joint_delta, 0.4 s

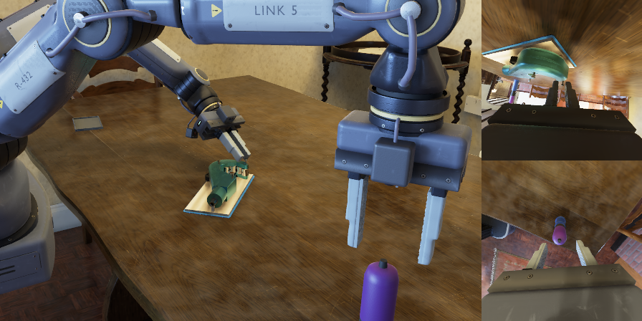R joints 50 37 -8 33 -7 93 -87, 362 -707 240, 0 -1 -100, 50 -86 0, 58. L joints -3 65 2 70 49 46 71, 619 -37 57, 13 -81 -57, 97 22 -9, 13. Torso joints 456. Base. Camera -16 -1023 511, 50 78 -37, 84 -54 1

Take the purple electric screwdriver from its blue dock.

R493484499558498459510500
